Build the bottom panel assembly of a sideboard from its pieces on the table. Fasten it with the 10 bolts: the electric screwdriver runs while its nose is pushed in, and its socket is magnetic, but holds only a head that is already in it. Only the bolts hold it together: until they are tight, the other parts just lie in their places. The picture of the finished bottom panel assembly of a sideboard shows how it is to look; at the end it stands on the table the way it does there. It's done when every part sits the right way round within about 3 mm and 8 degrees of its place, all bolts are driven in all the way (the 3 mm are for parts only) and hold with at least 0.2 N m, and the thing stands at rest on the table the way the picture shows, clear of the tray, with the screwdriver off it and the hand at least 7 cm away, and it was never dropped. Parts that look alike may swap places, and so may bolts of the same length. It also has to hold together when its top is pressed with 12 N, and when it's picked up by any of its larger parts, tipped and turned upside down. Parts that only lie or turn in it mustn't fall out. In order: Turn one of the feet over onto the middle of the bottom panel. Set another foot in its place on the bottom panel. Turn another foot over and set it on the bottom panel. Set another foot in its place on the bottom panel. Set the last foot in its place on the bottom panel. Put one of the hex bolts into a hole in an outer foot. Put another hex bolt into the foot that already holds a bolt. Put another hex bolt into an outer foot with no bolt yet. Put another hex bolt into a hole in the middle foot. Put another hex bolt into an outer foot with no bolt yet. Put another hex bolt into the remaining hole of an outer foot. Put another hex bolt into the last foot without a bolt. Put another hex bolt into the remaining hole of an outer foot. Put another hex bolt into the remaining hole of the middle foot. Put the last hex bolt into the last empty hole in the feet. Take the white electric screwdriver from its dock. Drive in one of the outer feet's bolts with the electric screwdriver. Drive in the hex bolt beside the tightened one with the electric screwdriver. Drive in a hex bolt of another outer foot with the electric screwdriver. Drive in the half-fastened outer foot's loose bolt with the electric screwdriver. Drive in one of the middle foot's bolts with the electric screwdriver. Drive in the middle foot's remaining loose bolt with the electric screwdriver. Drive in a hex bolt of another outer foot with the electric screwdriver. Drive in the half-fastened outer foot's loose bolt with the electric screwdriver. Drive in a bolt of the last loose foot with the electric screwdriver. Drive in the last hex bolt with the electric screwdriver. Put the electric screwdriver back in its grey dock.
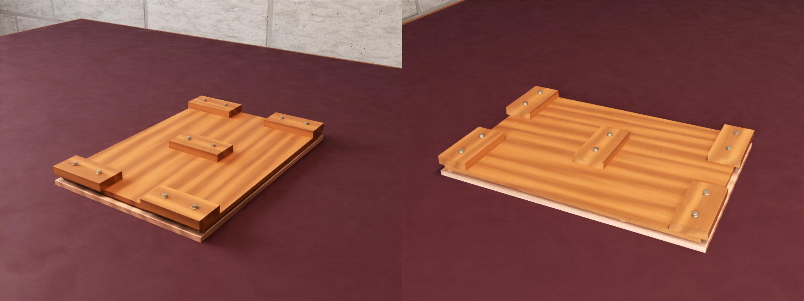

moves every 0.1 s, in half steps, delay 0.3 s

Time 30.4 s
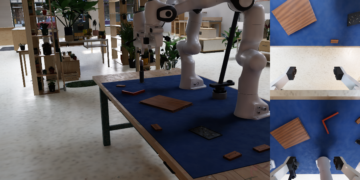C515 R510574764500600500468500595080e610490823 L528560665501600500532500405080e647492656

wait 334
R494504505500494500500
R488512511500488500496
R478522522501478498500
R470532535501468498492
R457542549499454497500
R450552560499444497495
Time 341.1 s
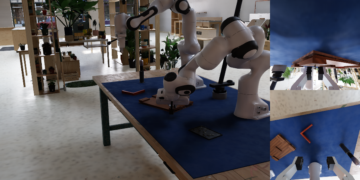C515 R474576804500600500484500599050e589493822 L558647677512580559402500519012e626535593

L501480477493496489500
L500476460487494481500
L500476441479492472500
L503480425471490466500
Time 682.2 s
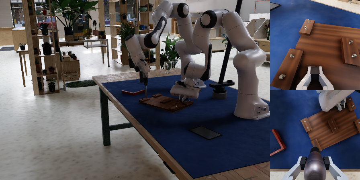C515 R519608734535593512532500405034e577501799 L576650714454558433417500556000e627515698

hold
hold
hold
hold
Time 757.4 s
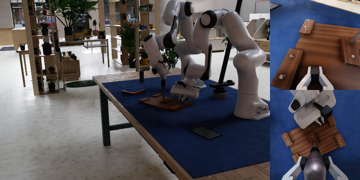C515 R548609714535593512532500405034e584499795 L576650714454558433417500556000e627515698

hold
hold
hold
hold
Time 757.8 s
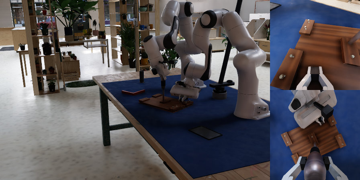C515 R548610714535593512533500406034e584500795 L576650714454558433417500556000e627515698

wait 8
R501504503
R501500503
R502496501
R502492501
R502486501
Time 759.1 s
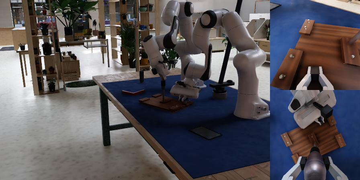C515 R548609714535593512532500405034e584500795 L576650714454558433417500556000e627515698

R505478504
R511480512
R521488521
R528494526
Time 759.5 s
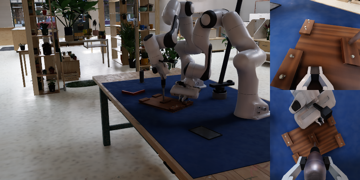C515 R548607715535593511532500405034e585499796 L576650714454558433417500556000e627515698

R528498526
R521504519
R511508512
R505510506
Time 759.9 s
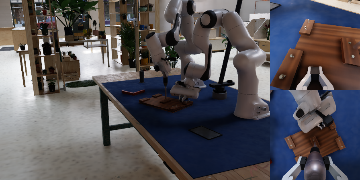C515 R553605719535593511532500405034e589496800 L576650714454558433417500556000e627515698

R499508502
R500510500
R500508500
R501506498
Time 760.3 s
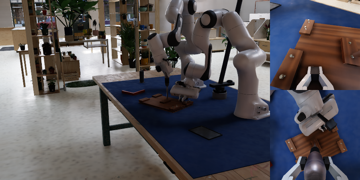C515 R555607721535593512532500405034e591496801 L576650714454558433417500556000e627515698

R499506497
R500506500
R500506500
R500508500
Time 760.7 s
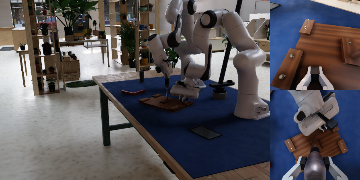C515 R555609721535593512532500405034e590496801 L576650714454558433417500556000e627515698

R500508500
R500506500
R500508500
R500508500
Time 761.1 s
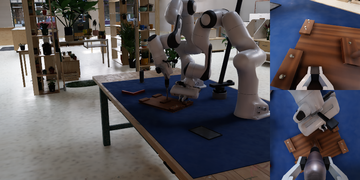C515 R555609721535593512532500405034e590496800 L576650714454558433417500556000e627515698

R499508502
hold
hold
R502508501
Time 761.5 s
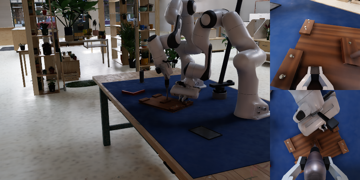C515 R555610721535593512532500405034e589496800 L576650714454558433417500556000e627515698

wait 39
R500506500
R500502500
R502500501
R502496501
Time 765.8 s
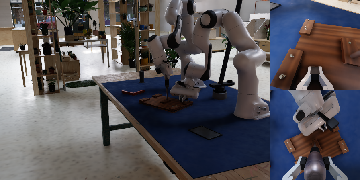C515 R555610721535593512532500405034e589496800 L576650714454558433417500556000e627515698

R500492500
R500486500
R501474498
R501468492
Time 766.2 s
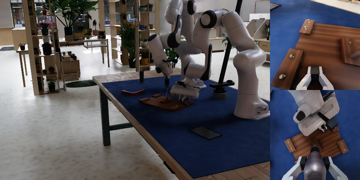C515 R555609721535593512532500405034e590496800 L576650714454558433417500556000e627515698

R500470479
R501474463
R504480442
R505486424
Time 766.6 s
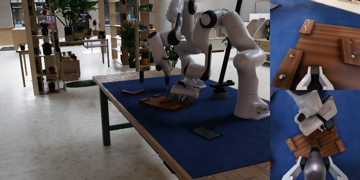C515 R555604720535593512532500405034e591495802 L576650714454558433417500556000e627515698

R510494409
R511498401e475532442
R511500401
R511500405
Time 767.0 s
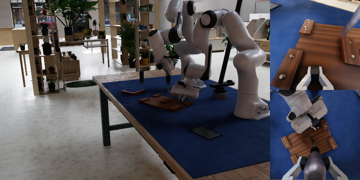C515 R556601707535593512532500405034e588498797 L576650714454558433417500556000e627515698

R509500419
R508500435
R503500457
R502500473
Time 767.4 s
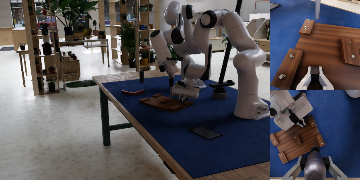C515 R558601687535593512532501405034e583506784 L576650714454558433417500556000e627515698

hold
hold
R500498500
hold
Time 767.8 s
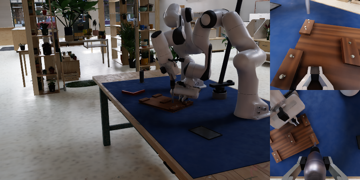C515 R559601678535593512532500405034e580511778 L576650714454558433417500556000e627515698

hold
hold
hold
hold
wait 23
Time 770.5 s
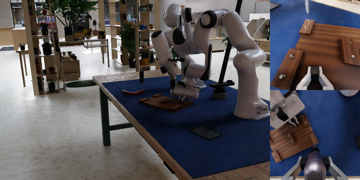C515 R559601678535593512532500405034e580511778 L576650714454558433417500556000e627515698

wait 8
R500502500
R500508500
R500516500
R500522500499498502500
R502522501
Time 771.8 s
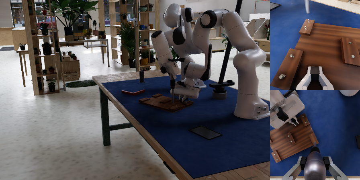C515 R559601678535593512532500405034e580511778 L576650714454558433417500556000e627515698

R503516499
R501510498
R498506499
R500506500
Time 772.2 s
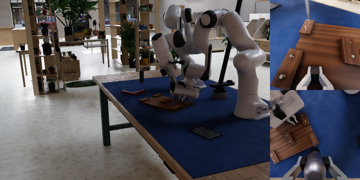C515 R560605678534593512533500406034e580512777 L576650714454558433417500556000e627515698

hold
R500504500
R499506502
hold
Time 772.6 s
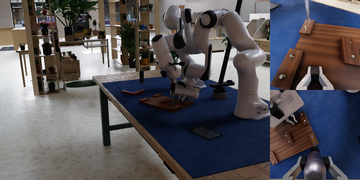C515 R560607678534593512533500406034e579513776 L576650714454558433417500556000e627515698

R499508502
hold
R500508500
R500508500
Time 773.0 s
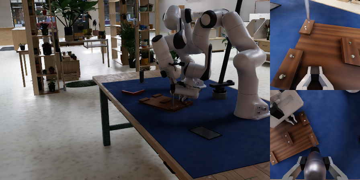C515 R560607678534593512533500406034e579513776 L576650714454558433417500556000e627515698

R500510500
hold
R502510501
hold
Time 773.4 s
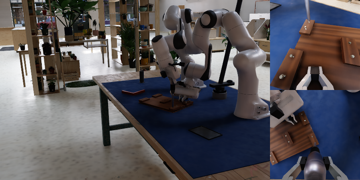C515 R559607678534593512533500406034e579513776 L576650714454558433417500556000e627515698

R499510502
hold
hold
R500508500
